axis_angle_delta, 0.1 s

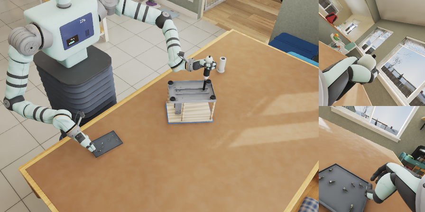R 437 -267 796, 21 34 -92, 96 -27 11, 3, tips 15 28 90, 15 51 91, 6 36 62. L 708 272 1084, 93 -34 14, -34 -94 -8, 0, tips 30 -52 87, 17 -28 64, 5 -27 62. Base. Camera 1162 -674 1892, -44 54 -72, 77 64 1

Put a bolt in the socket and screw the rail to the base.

right position: 0.0 0.0 0.0; gripper: 0.3; thumb: 0.0 0.0 0.0; index: 0.0 -0.1 0.0; middle: 0.0 0.0 0.0
left position: 0.0 0.2 0.1; rotation: -0.31 0.94 0.16 0.3; thumb: -0.3 -1.1 -0.7; index: 0.2 -1.0 -2.3; middle: 0.0 -1.2 -1.6
base: 0.0 0.0 0.0
